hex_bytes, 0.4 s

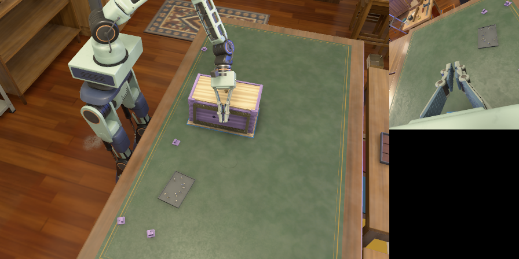R 111 1029 909, 0 62 -78, -97 20 16, 6. Base. Camera 2000, 0 77 64, 100 1 0

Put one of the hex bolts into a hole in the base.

599589575889AC4646FFF800800800
